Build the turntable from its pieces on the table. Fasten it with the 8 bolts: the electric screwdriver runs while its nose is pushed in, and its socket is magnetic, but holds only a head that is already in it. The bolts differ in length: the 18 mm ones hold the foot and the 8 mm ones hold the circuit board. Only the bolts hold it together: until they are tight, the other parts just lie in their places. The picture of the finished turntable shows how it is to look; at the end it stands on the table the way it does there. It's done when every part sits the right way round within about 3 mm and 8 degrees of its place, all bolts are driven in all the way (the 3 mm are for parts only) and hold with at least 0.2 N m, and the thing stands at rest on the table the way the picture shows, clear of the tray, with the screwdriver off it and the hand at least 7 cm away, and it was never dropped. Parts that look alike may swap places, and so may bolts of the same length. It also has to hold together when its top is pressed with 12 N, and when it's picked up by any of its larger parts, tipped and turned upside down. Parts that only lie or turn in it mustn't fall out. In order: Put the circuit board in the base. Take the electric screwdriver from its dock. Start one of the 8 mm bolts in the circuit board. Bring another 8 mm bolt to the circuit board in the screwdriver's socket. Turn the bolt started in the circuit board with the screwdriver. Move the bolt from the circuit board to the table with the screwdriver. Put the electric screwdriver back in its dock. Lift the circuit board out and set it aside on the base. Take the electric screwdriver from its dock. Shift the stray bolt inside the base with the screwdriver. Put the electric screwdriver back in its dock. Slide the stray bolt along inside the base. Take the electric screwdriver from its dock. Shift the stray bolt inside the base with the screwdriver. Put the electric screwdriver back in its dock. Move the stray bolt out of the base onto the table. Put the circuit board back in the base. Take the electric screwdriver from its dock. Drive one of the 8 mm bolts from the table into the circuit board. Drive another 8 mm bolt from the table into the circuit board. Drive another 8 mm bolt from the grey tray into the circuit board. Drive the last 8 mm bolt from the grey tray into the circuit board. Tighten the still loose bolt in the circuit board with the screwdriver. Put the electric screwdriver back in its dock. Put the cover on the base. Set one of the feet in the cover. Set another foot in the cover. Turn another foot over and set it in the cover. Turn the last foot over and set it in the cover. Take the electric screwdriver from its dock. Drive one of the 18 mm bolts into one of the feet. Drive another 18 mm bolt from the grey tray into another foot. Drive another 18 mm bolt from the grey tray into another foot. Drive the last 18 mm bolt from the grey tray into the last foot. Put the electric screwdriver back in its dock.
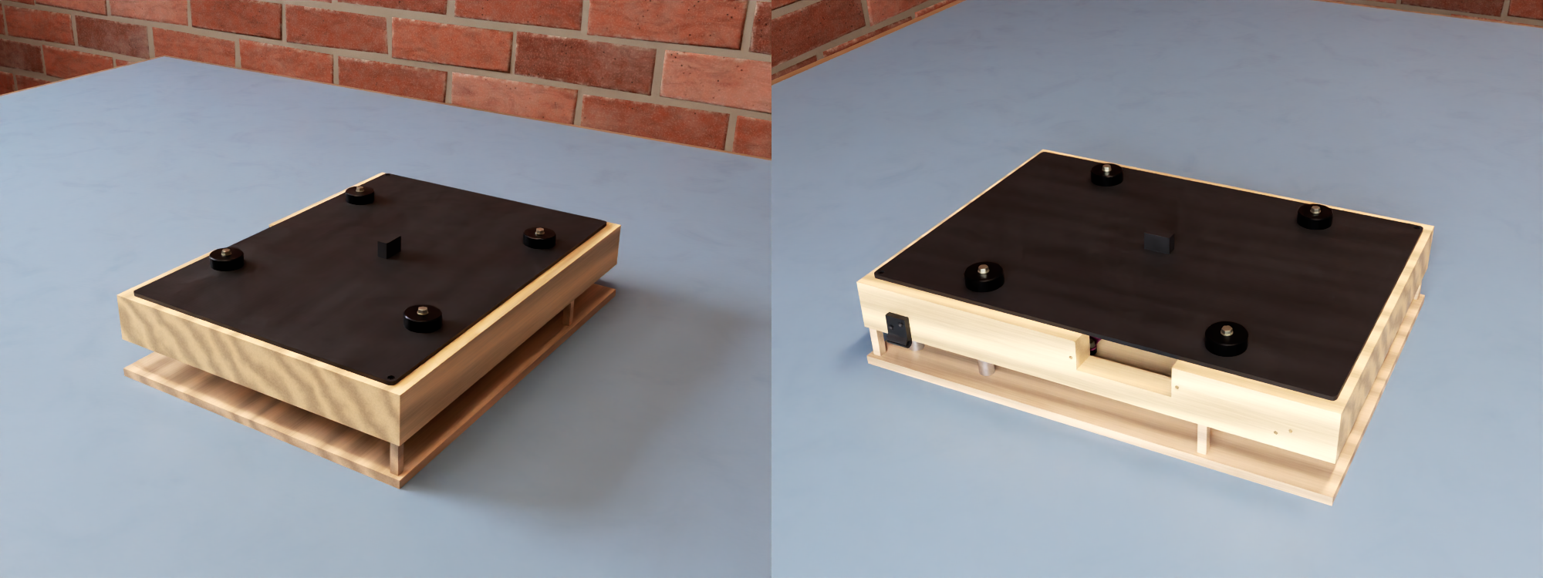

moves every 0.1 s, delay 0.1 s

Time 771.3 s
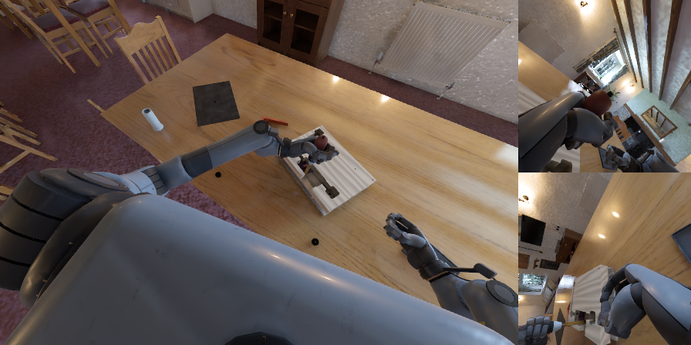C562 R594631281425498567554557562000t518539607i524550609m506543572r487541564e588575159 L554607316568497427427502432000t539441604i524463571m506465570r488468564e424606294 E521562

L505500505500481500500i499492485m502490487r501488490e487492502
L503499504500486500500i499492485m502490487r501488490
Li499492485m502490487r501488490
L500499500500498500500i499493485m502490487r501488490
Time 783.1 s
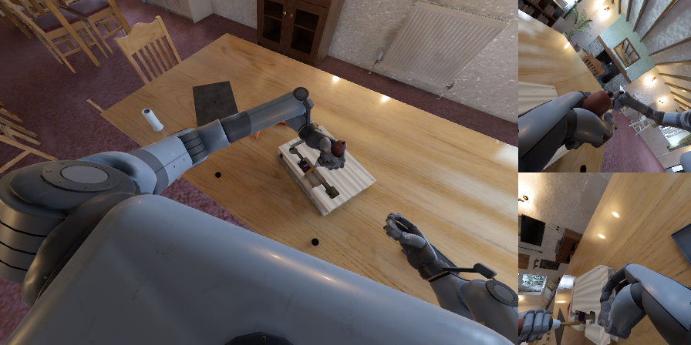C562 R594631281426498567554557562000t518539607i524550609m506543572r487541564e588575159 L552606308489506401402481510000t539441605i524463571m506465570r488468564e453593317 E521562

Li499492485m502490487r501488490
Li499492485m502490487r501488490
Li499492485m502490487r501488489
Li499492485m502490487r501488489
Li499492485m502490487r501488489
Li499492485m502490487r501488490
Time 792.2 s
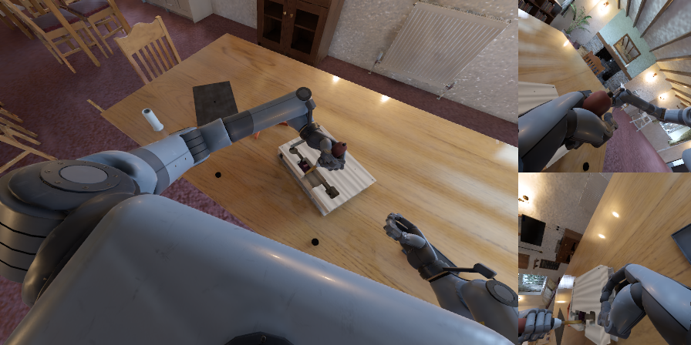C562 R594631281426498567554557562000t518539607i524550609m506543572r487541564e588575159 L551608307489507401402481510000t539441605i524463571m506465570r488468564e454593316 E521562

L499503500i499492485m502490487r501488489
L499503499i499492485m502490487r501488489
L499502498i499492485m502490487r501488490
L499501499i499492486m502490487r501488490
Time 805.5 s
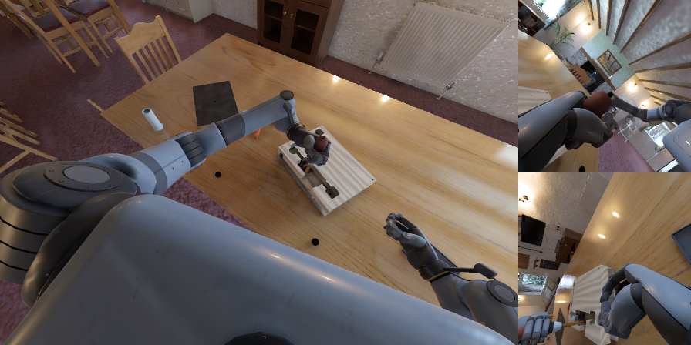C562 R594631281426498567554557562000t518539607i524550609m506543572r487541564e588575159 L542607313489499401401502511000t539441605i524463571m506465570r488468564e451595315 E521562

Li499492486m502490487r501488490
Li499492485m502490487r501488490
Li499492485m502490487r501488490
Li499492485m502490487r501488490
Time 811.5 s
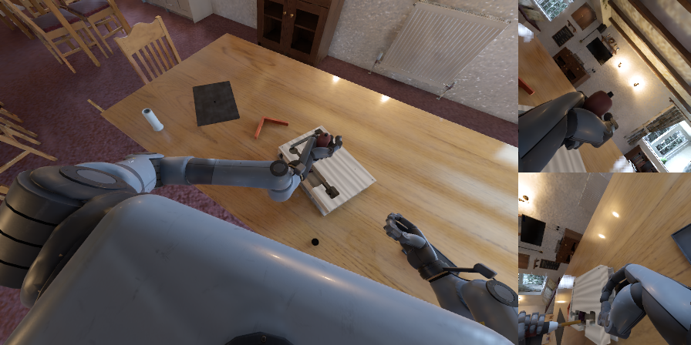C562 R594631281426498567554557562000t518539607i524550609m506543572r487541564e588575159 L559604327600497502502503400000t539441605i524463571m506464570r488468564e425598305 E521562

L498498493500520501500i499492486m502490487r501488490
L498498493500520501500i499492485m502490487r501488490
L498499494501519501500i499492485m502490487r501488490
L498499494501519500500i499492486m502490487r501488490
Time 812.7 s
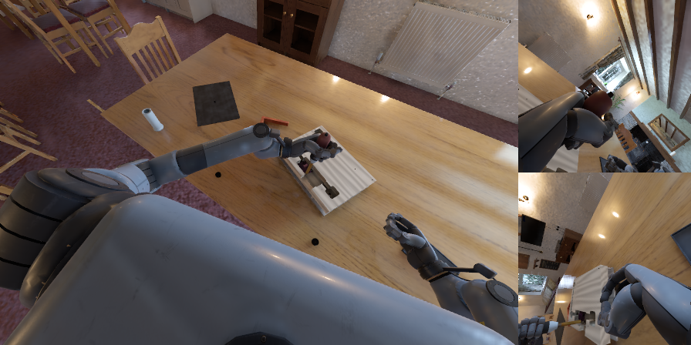C562 R594631281426498567554557562000t518539607i524550609m506543572r487541564e588575159 L554604316565498424424503435000t539441605i524463571m506464570r488468564e423602299 E521562

L493499496501519500500i499492486m502490487r501488490
L493499497501519500500i499492486m502490487r501488490
L493499496501519501500i499492486m502490487r501488490
L494498495501519501500i499492486m502490487r501488490
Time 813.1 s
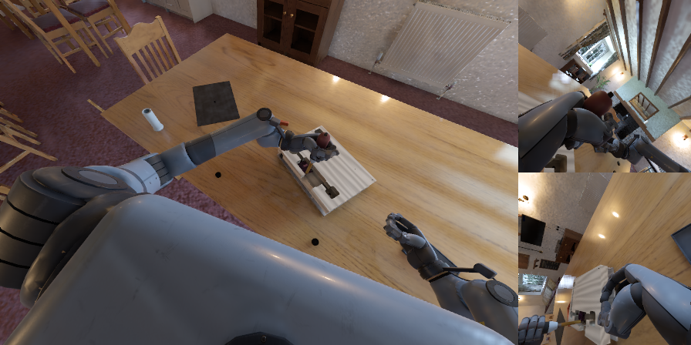C562 R594631281426498567554557562000t518539607i524550609m506543572r487541564e588575159 L550604314542498409409503458000t539441605i524463571m506464570r488468564e430601304 E521562

L496498495501519502500i499492485m502490487r501488490
L500499494501518505500i499492485m502490487r501488490
L503501493502517507500i499492486m502490487r501488490
L505502492504516509500i499492486m502490487r501488490e523484521
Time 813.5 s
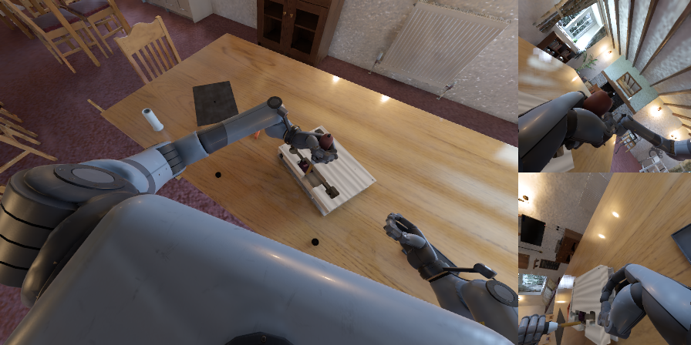C562 R594631281426498567554557562000t518539607i524550609m506543572r487541564e588575159 L549604311516500401401497484000t539441605i524463571m506464570r488468564e439597311 E521562

L507501492505515510500i499492486m502490487r501488490
L507501493505514509500i499492486m502490487r501488490
L506502494504513508500i499492486m502490487r501488490
L504500496504510506500i499492486m502490487r501488490
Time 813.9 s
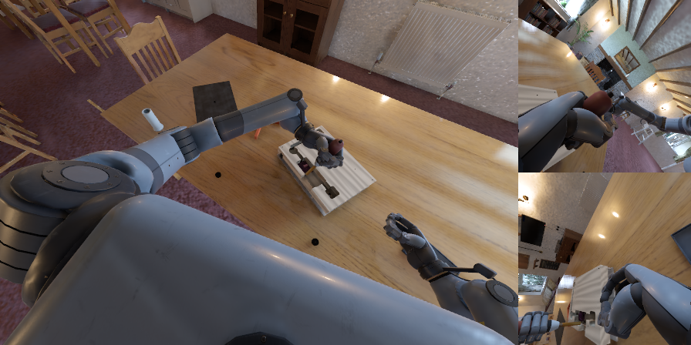C562 R594631281426498567554557562000t518539607i524550609m506543572r487541564e588575159 L551605308496505400401485503000t539441605i524463571m506464570r488468564e447592317 E521562

L503499498503506503500i499492486m502490487r501488490
L501499499i499492485m502490487r501488490
Li499492485m502490487r501488490
Li499492486m502490487r501488490
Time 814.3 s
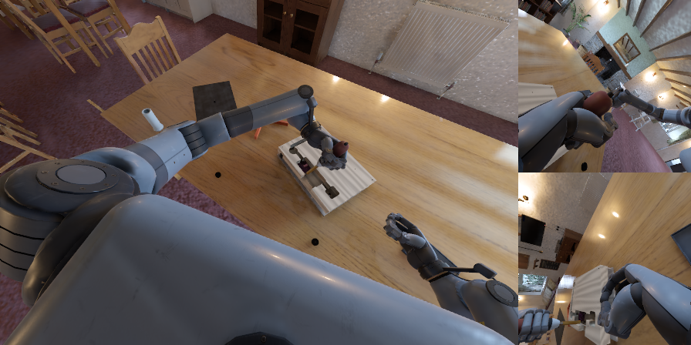C562 R594631281426498567554557562000t518539607i524550609m506543572r487541564e588575159 L552606307488507401403480511000t539441605i524463571m506464570r488468564e453590319 E521562

Li499492486m502490487r501488490
Li499492486m502490487r501488490
L500500500i499492486m502490487r501488490
L500502501i499492486m502490487r501488490
L499504501i499492485m502490487r501488490
L499505500i499492485m502490487r501488490
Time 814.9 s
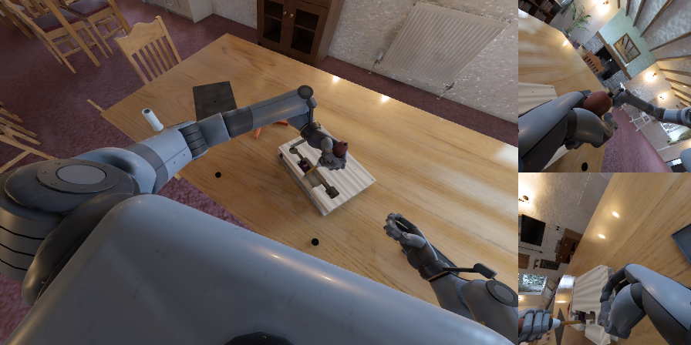C562 R594631281426498567554557562000t518539607i524550609m506543572r487541564e588575159 L552606307488507401402480510000t539441605i524463571m506464570r488468564e453590319 E521562

L499505500i499492486m502490487r501488490
L499504500i499492486m502490487r501488490
L500504500i499492486m502490487r501488490
L500503500i499492486m502490487r501488490
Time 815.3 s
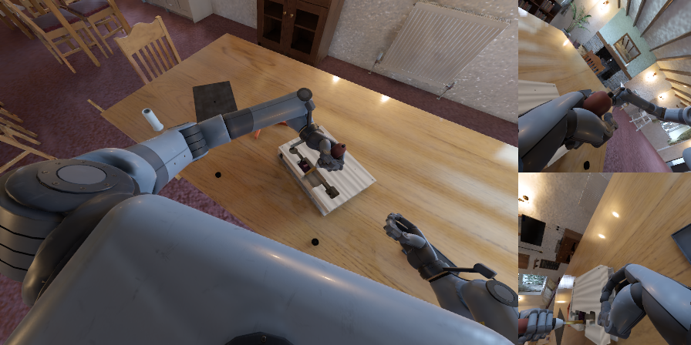C562 R594631281426498567554557562000t518539607i524550609m506543572r487541564e588575159 L551609307488507401402480510000t539441605i524463571m506464570r488468564e453591318 E521562

L500502500i499492486m502490487r501488490
L499502500i499492485m502490487r501488490
L498502501i499492485m502490487r501488490
L497502502i499492486m502490487r501488490
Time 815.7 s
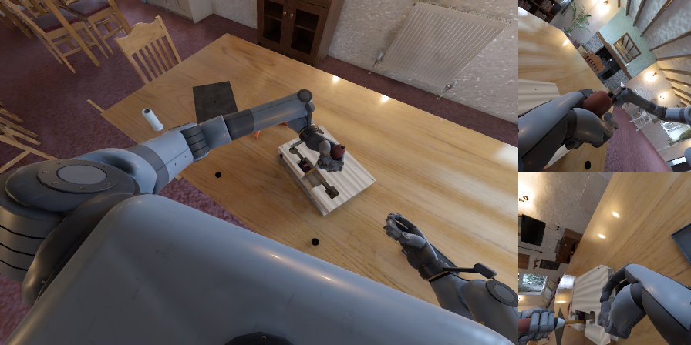C562 R594631281426498567554557562000t518539607i524550609m506543572r487541564e588575159 L551610307488508401402481510000t539441605i524463571m506464570r488468564e454591319 E521562

L497502502i499492486m502490487r501488490
L496501502i499492486m502490487r501488490
L495501503499499500500i499492486m502490487r501488490
L491499506496499495500i499492486m502490487r501488490
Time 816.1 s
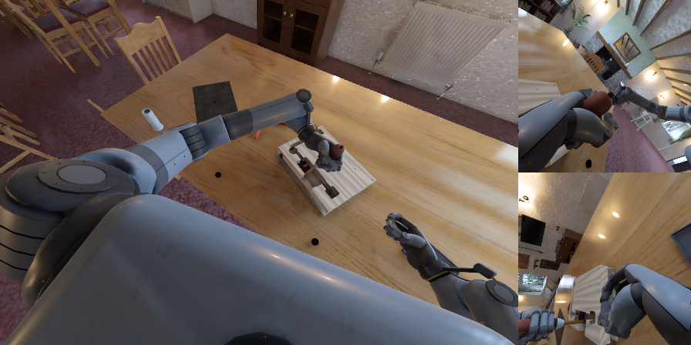C562 R594631281426498567554557562000t518539607i524550609m506543572r487541564e588575159 L550610308488508401402481510000t539441605i524463571m506464570r488468565e452591319 E521562

L487498508494500491500i499492485m502490487r501488490
L485499508493500490500i499492485m502490487r501488490
L486499507493500491500i499492486m502490487r501488489
L488499506494500492500i499492486m502490487r501488489
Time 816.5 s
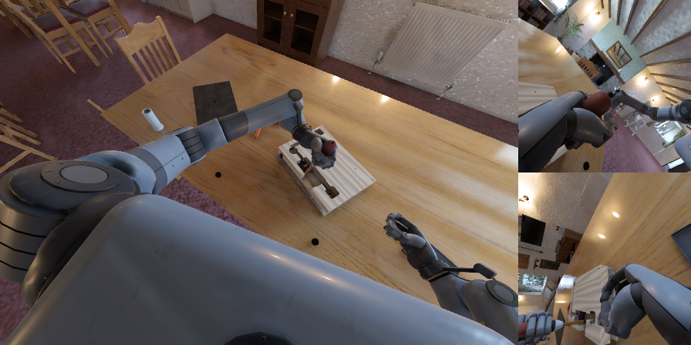C562 R594631281426498567554557562000t518539607i524550609m506543572r487541564e588575159 L545608311489502401401494511000t539441605i524463571m506464570r488468564e450594316 E521562

L491500505495500494500i499492486m502490487r501488490e500503498
L495501503497501497500i499492486m502490488r501488490
Li499492485m502490488r501488490
Li499492485m502490487r501488490
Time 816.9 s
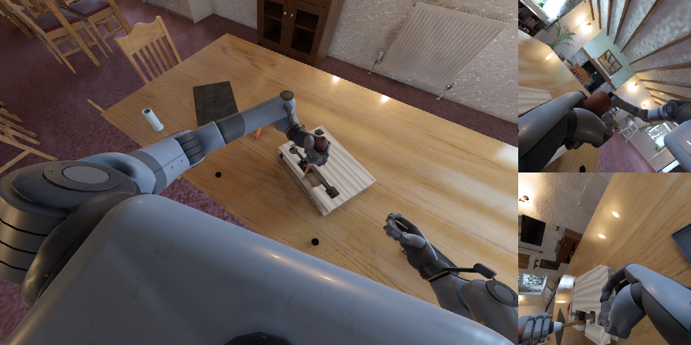C562 R594631281426498567554557562000t518539607i524550609m506543572r487541564e589575159 L542608313489499401401502511000t539441605i524463571m506464570r488468564e450594316 E521562

L501501500i499492486m502490487r501488490
Li499492486m502490487r501488490
L500501500i499492486m502490487r501488490
Li499492485m502490487r501488490
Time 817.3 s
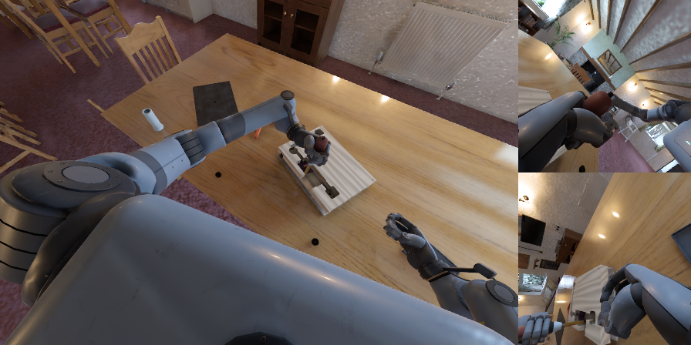C562 R594631281426498567554557562000t518539607i524550609m506543572r487541564e588575159 L542608313489499401401502511000t539441605i524463571m506464570r488468564e451594316 E521562

Li499492485m502490487r501488490
Li499492486m502490487r501488490
L500501500499499500500i499492486m502490487r501488490
L503500500499493500500i499492486m502490487r501488490
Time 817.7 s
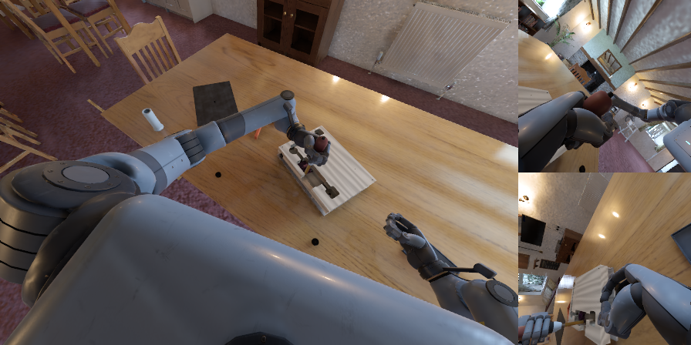C562 R594631281426498567554557562000t518539607i524550609m506543572r487541564e588575159 L542608313489499401401502511000t539441605i524463571m506464570r488468564e450594316 E521562

L507500499499485500500i499492486m502490487r501488490
L508500500499481499500i499492486m502490487r501488490
L507500501499481499500i499492485m502490488r501488490
L507499501500481499500i499493485m502490488r501488490e474508487
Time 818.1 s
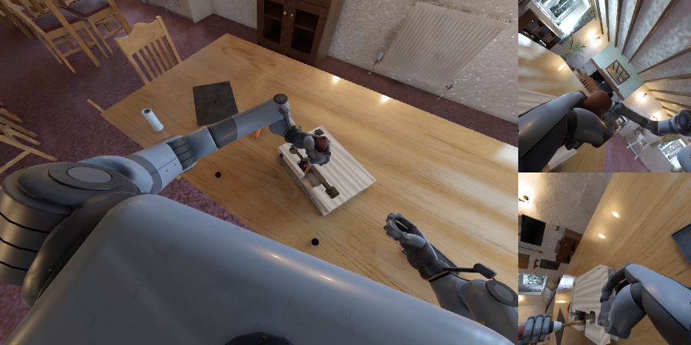C562 R594631281425498567554557562000t518539607i524550609m506543572r487541564e589575159 L545608313511498401401502489000t539441605i524463571m506464570r488468564e440598311 E521562

R501500500 L508499500500480499500i499492486m502490487r501488490
L508499501499480499500i499492486m502490487r501488490
L508499502500481499500i499492486m502490487r501488490
L508499502500481499500i499492486m502490487r501488490
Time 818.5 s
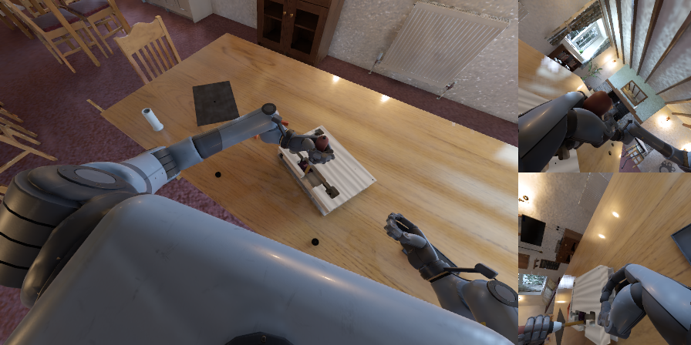C562 R594631281426498567554557562000t518539607i524550609m506543572r487541564e588575159 L549607314536498407407502464000t539441605i524463571m506464570r488468564e432600306 E521562

L508500502500481499500i499492486m502490487r501488490e483503486
L507500502501481499500i499492485m502490488r501488490
L507500503500481499500i499492485m502490488r501488490
L507500504500481499500i499492486m502490488r501488490
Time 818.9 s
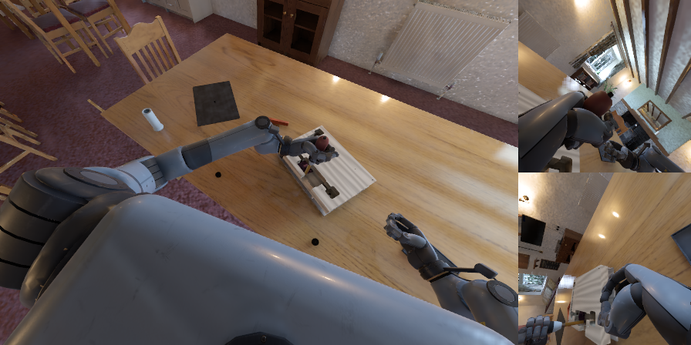C562 R594631281425498567554557562000t518539607i524550609m506543572r487541564e588575159 L553608315561498421421502439000t539441605i524463571m506464570r488468564e424602300 E521562

L507500505500481499500i499492486m502490488r501488490
L507500506500481499500i499492486m502490487r501488490
L506500506500481499500i499492485m502490487r501488490
L505500506500481499500i499492485m502490488r501488490
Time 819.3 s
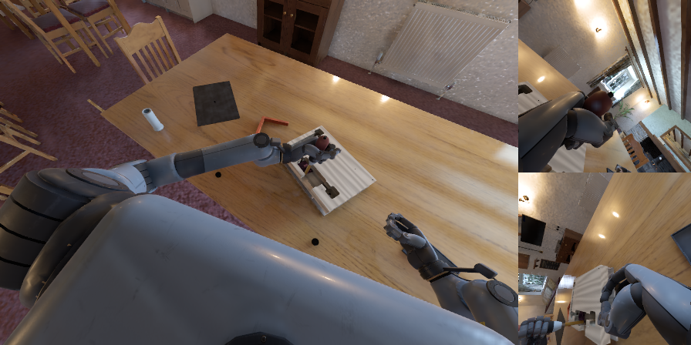C562 R594631281426498567554557562000t518539607i524550609m506543572r487541564e589575159 L556607319584498445445502416000t539441605i524463571m506464570r488468564e419598301 E521562

L505500507500481499500i499492486m502490488r501488490e503483521
L505500507500481499500i499492486m502490488r501488490
L504501507500481500500i499492486m502490488r501488490
L503501507501481500500i499492486m502490488r501488490
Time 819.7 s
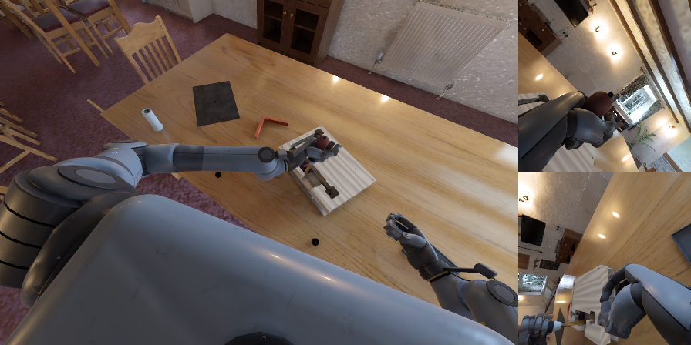C562 R594631281426498567554557562000t518539607i524550609m506543572r487541564e588575159 L558607323596498472472502404000t539441605i524463571m506464570r488468564e420593308 E521562

L503501508501481499500i499492486m502490488r501488490
L502500508500481499500i499492486m502490488r501488490
L501500509500481499500i499492486m502490488r501488490
L500500509500481499500i499492486m502490488r501488490
